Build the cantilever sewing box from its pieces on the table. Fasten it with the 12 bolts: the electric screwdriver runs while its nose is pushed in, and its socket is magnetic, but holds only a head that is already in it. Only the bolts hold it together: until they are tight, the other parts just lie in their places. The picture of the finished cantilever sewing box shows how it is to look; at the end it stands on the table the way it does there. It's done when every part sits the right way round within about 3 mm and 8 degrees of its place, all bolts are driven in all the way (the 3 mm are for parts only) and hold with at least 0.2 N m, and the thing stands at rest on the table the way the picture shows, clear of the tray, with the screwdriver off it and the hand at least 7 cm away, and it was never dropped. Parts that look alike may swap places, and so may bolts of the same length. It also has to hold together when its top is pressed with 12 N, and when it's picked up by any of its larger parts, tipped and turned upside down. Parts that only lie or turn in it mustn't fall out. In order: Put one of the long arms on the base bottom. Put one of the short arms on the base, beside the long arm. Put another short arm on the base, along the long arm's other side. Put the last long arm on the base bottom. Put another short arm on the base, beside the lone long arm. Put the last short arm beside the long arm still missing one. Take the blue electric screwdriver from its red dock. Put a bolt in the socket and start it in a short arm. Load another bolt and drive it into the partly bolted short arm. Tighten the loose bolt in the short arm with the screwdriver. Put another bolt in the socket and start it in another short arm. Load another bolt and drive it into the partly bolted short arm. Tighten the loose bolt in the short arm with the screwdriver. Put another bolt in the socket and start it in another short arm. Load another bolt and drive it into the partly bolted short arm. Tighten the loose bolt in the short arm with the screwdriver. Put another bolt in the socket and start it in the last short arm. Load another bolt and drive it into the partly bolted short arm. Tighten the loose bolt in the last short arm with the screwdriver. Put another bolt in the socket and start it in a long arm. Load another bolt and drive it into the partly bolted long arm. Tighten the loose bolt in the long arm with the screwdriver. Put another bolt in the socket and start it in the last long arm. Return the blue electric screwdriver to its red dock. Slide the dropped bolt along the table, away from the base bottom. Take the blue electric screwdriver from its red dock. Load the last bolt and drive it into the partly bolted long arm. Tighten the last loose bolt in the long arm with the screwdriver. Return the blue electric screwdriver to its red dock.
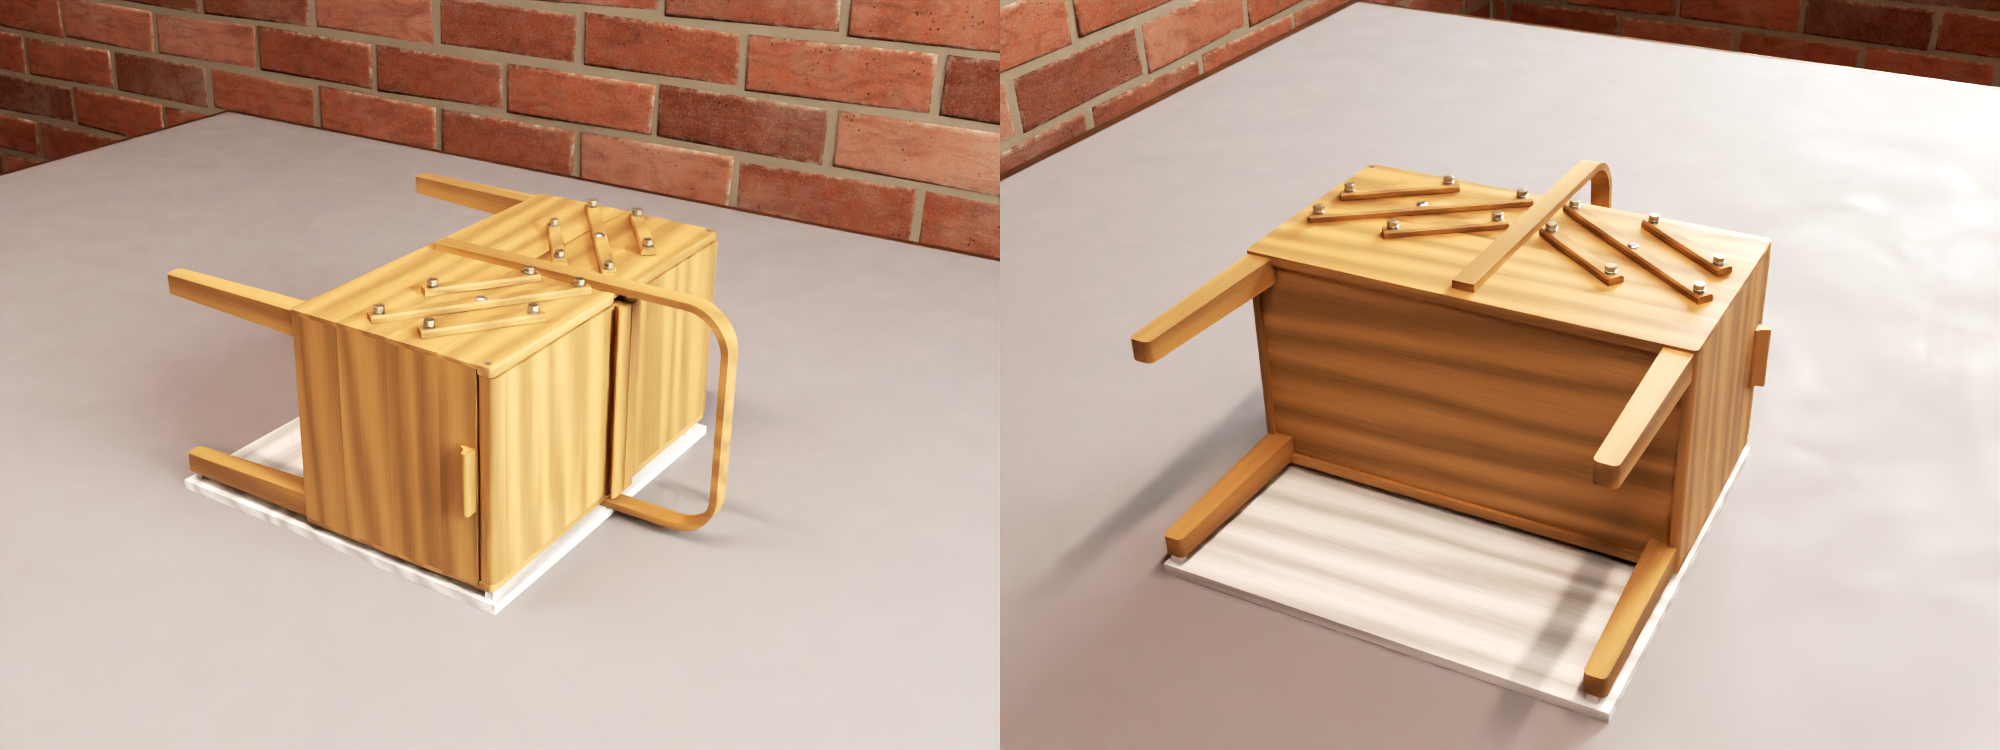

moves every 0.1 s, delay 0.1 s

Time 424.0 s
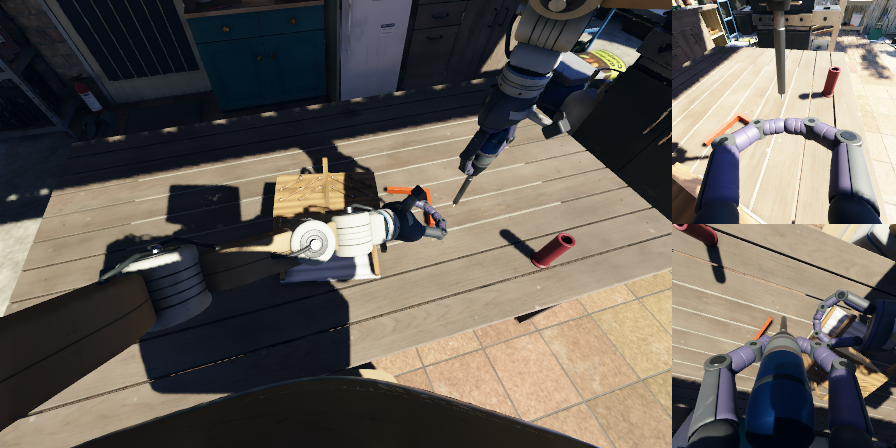C555 R568591351495600499412495453023t500479645i500519645e587505299 L553619344578537551553505415000t500507629i500495630e447585286 E500555

B503502539
B504503554
B505504562
B506504569
B505504568
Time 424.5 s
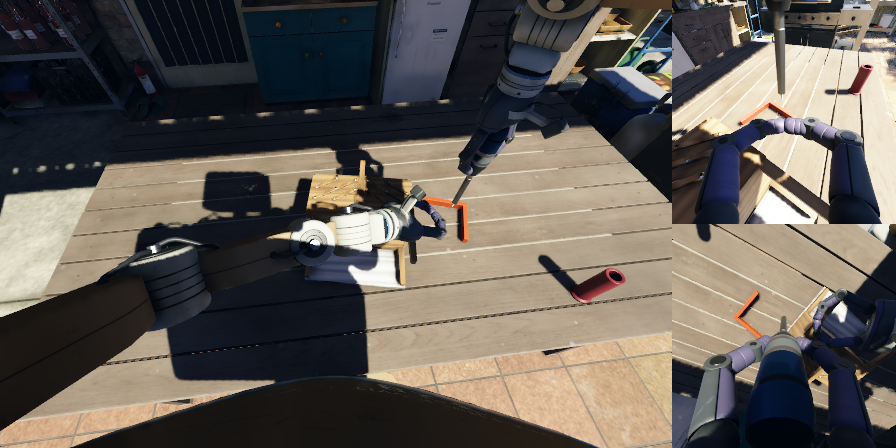C555 R568591351495600499412495453023t500479645i500518645e588505296 L552620344578537551553505415000t500507629i500495630e448585287 E500555

B505503561
R500497497500500500500 B504503550
B503502534
B501501518
R499498498 B501500512
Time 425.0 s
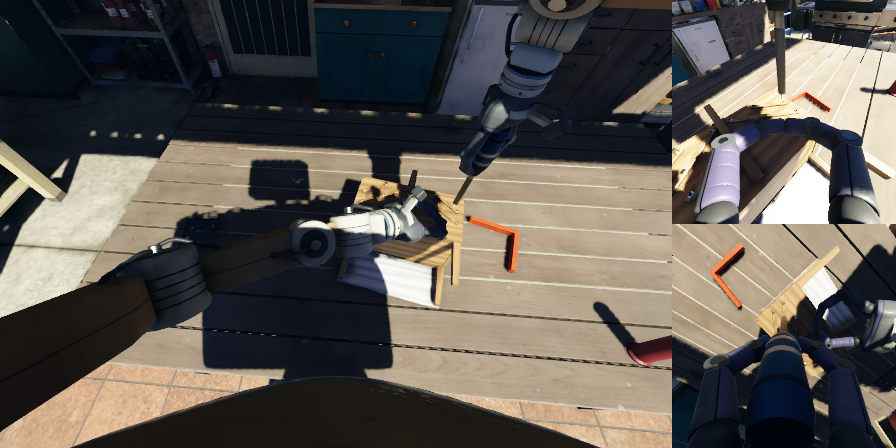C555 R568591350496600498412495453023t500479645i500518645e588505298 L553619344578537551553505415000t500507629i500495630e448585286 E500555

B502500522
B504501538
B505501553
B506502563
B506502567
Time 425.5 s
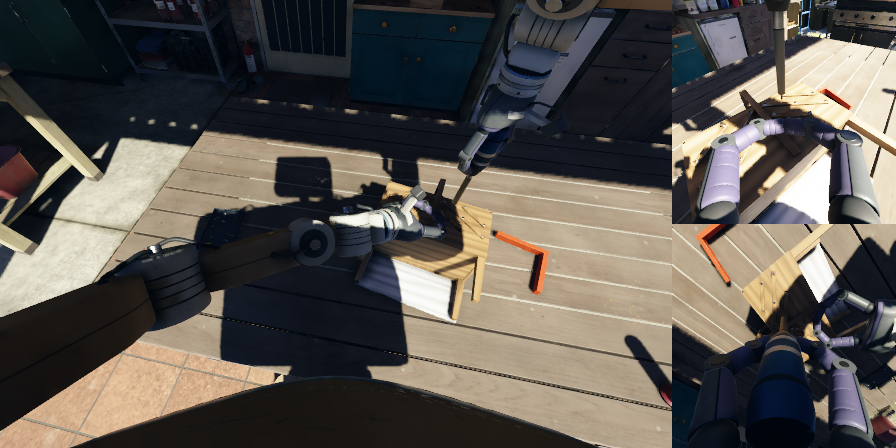C555 R568591351495600498412495453023t500479645i500518645e588505297 L552620344578537551553505415000t500507629i500495630e448585287 E500555

B506502566
B505501560
B504501548
B503501532
hold
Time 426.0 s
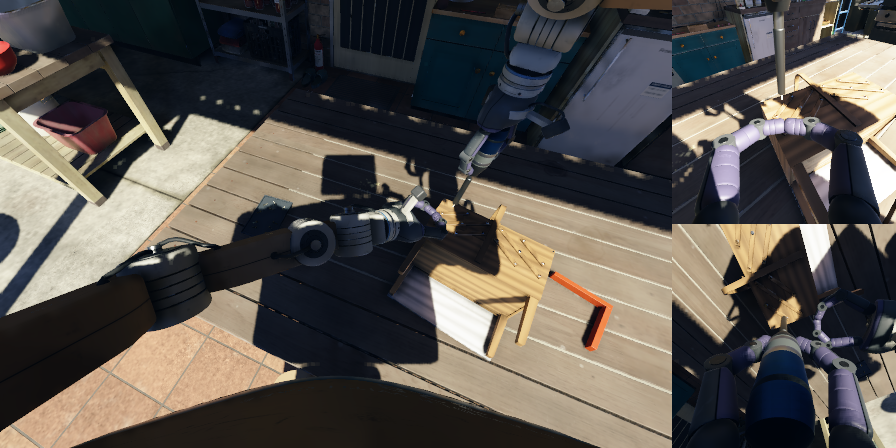C555 R568591350496600498412495453022t500479645i500518645e587505299 L553619344578537551553505415000t500507629i500495630e447585286 E500555

hold
hold
hold
hold
hold
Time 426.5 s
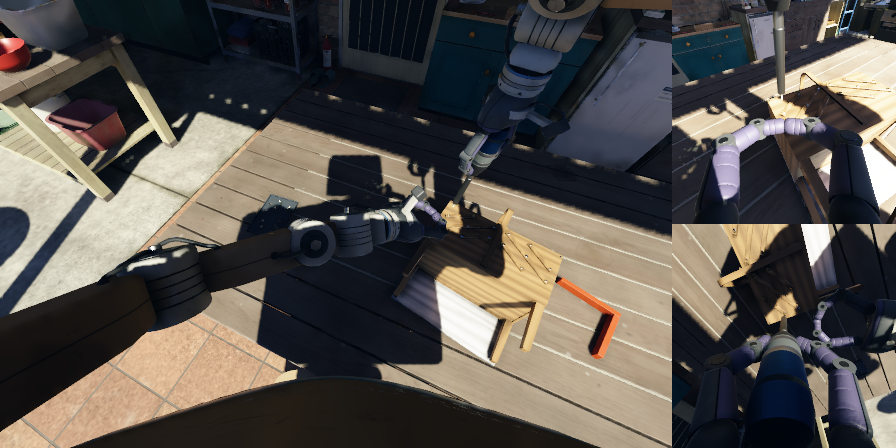C555 R568591351495600498412495453022t500479645i500518645e586505299 L553620344578537551553505415000t500507629i500495630e447585286 E500555

hold
hold
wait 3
R498501499 L498502499
R497506499 L498508499
R498510499 L498511498
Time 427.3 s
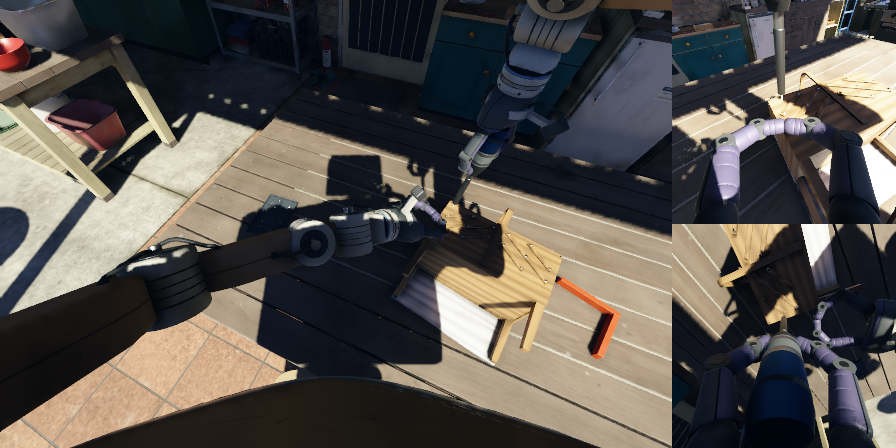C555 R568592351495600498412495453022t500479645i500518645e586506299 L553620344578537551553505415000t500507629i500495630e447585286 E500555

R498511499 L498512498
R499508498 L498509498
R498503498
hold
hold
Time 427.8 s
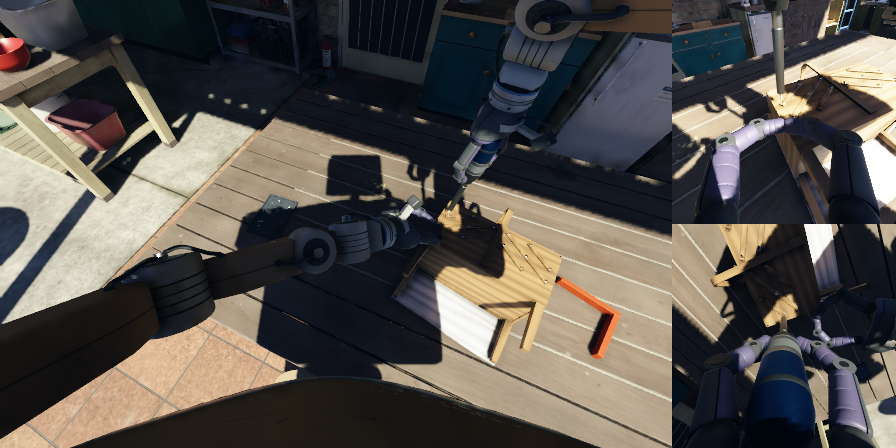C555 R567597351495600498412495453022t500479645i500518645e586509300 L552625344578536551553505415000t500507629i500495630e448586284 E500555

hold
hold
hold
hold
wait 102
R500498497
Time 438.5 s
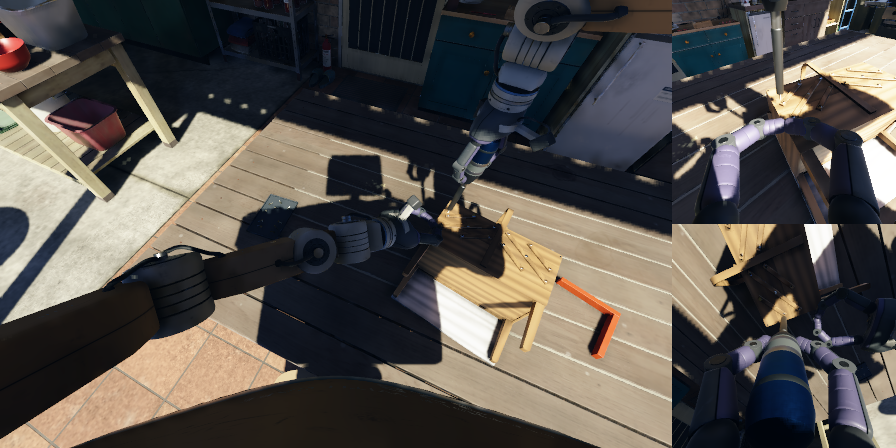C555 R567597351495600498412495453022t500479645i500518645e587509300 L552625344578537551553505415000t500507629i500495630e448586284 E500555

R500499496
hold
R500499497
R500499496
hold
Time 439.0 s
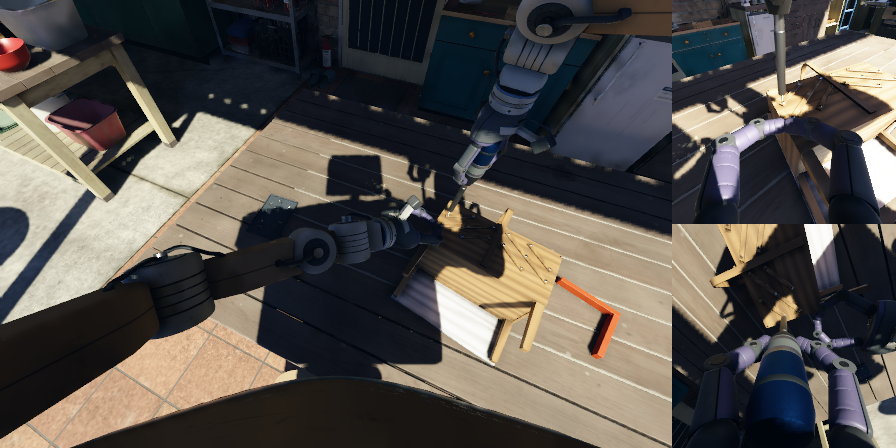C555 R568598350495600498412495453022t500479645i500518645e588509300 L552625344578537551553505415000t500507629i500495630e448586284 E500555

hold
hold
hold
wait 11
R499500498
R499502498
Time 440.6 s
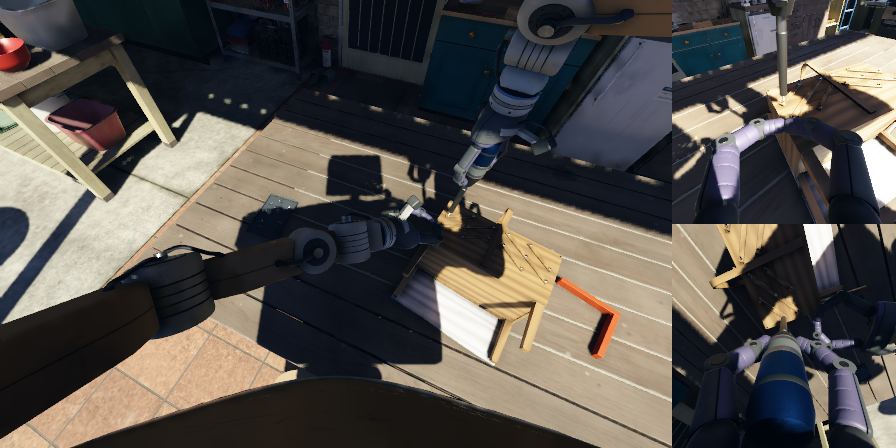C555 R568598350495600498412495453022t500479645i500518645e588509300 L552625344578537551553505415000t500507629i500495630e448586284 E500555

R499502498
hold
hold
hold
hold
R499499499
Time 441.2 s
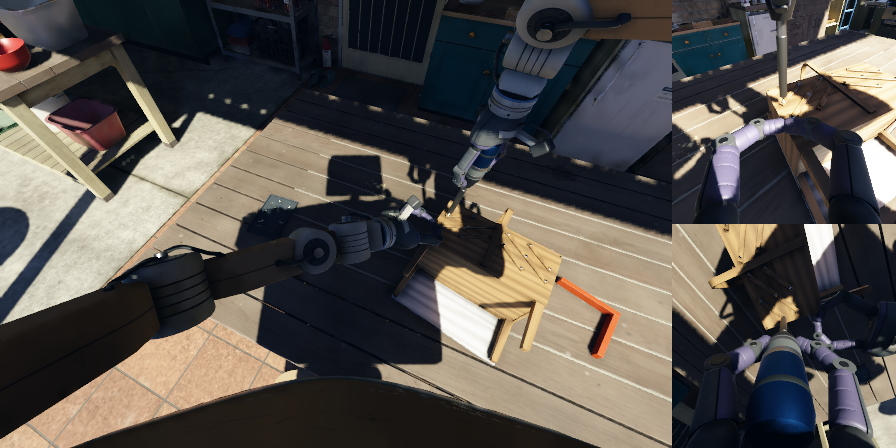C555 R568599350495600499412495453022t500479645i500518645e588510301 L552626344578537551553505415000t500507629i500495630e448586284 E500555

R499496499
R499492499
R498491499
R498493500
R498495500
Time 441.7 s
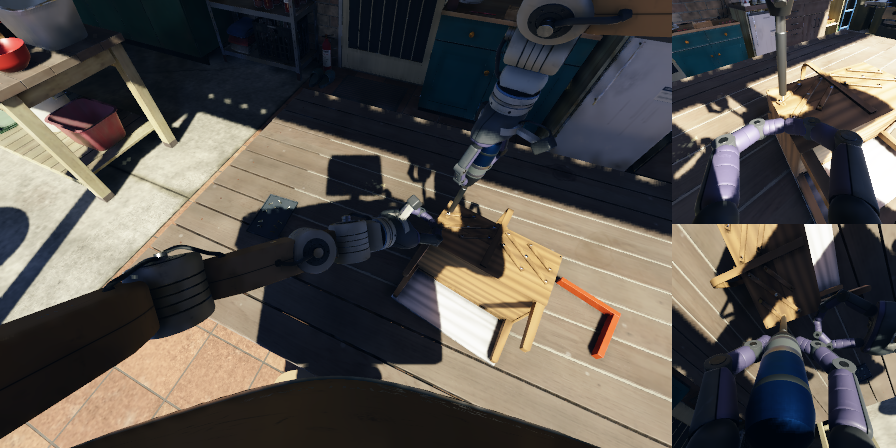C555 R568598350495600498412495453022t500479645i500518645e588509300 L552625344578537551553505415000t500507629i500495630e448586284 E500555

hold
hold
hold
hold
hold
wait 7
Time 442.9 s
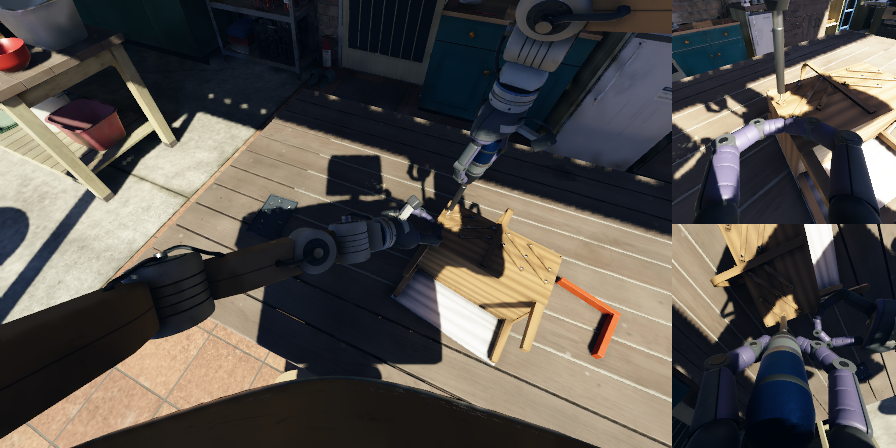C555 R568597351495600498412495453022t500479645i500518645e587509300 L552625344578537551553505415000t500507629i500495630e448586284 E500555

hold
hold
hold
hold
hold
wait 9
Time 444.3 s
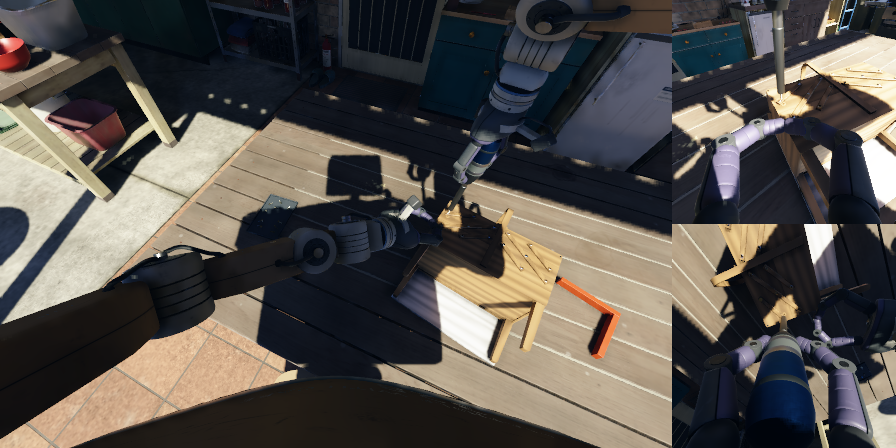C555 R568597351495600498412495453022t500479645i500518645e587509300 L552625344578537551553505415000t500507629i500495630e448586284 E500555

hold
hold
hold
hold
hold
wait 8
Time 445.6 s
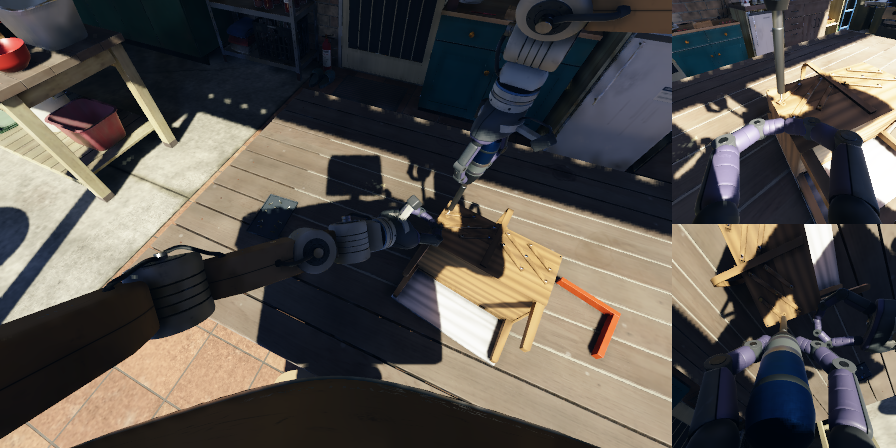C555 R568597351495600498412495453022t500479645i500518645e587509300 L552625344578537551553505415000t500507629i500495630e448586284 E500555

hold
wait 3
R499497499
R500497500
R500498501
R499498501
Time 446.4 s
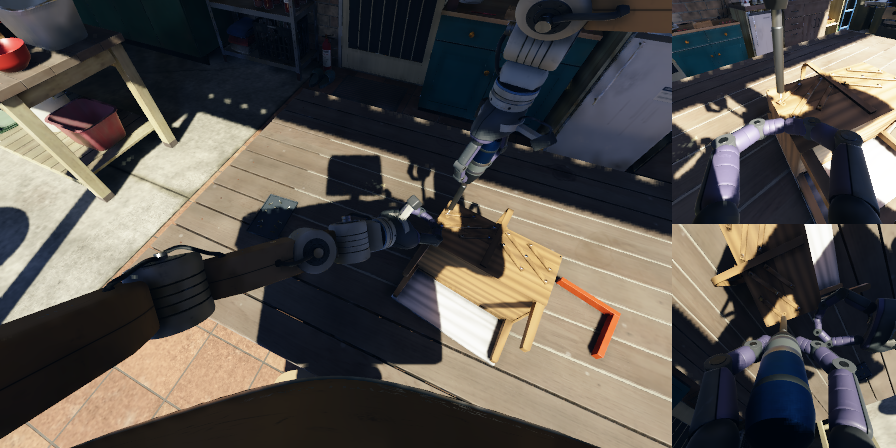C555 R568597351495600498412495453022t500479645i500518645e586509301 L552625344578537551553505415000t500507629i500495630e448586284 E500555

R498497501
R499497500
hold
hold
hold
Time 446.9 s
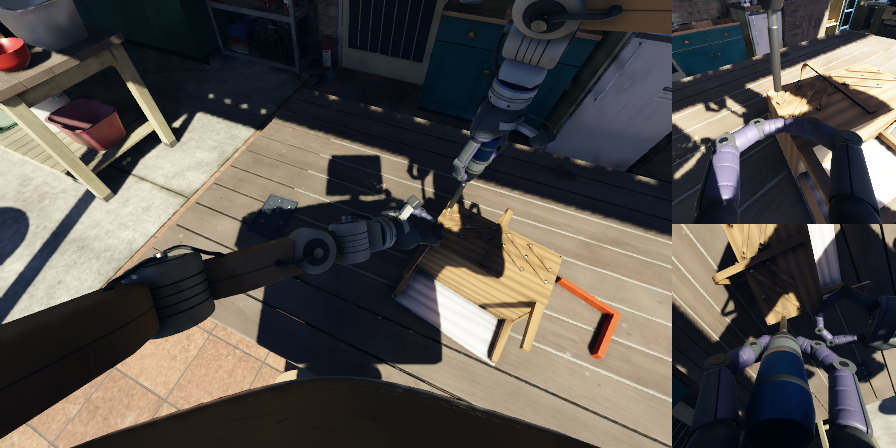C555 R568597352495600498412495453022t500479645i500518645e586509301 L552625344578537551553505415000t500507629i500495630e448586284 E500555

hold
hold
hold
hold
hold
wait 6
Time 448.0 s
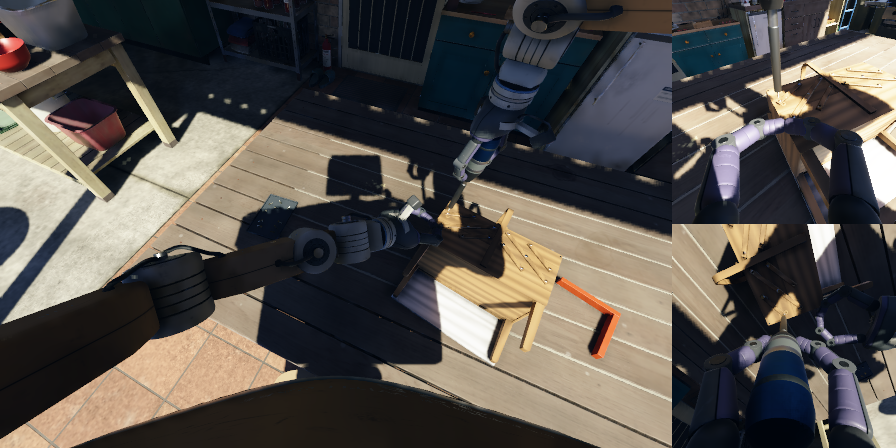C555 R568597352495600498412495453022t500479645i500518645e586509301 L552625344578537551553505415000t500507629i500495630e448586284 E500555

hold
hold
hold
hold
hold
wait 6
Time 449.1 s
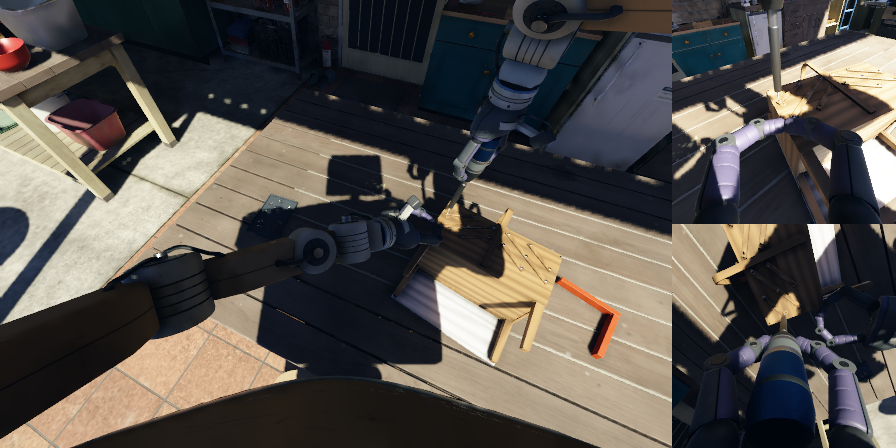C555 R568597352495600498412495453022t500479645i500518645e586509301 L552625344578537551553505415000t500507629i500495630e448586284 E500555

hold
hold
hold
hold
hold
hold
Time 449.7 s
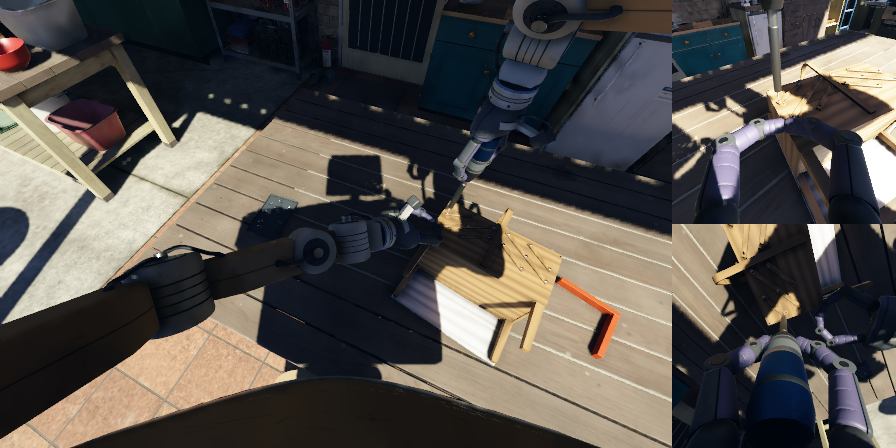C555 R568597352495600498412495453022t500479645i500518645e586509301 L552625344578537551553505415000t500507629i500495630e448586284 E500555

hold
hold
hold
hold
hold
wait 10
